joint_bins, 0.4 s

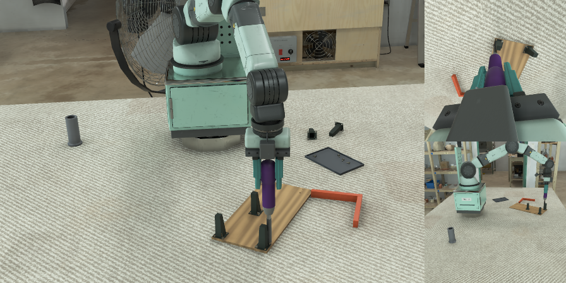R joints -17 60 -7 61 7 59 18, 616 120 173, 0 1 -100, -14 -99 -1, 35. Camera 1819 -7 840, -91 0 -42, 3 100 -4

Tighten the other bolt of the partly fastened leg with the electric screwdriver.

128 129 128 127 128 128 128 68
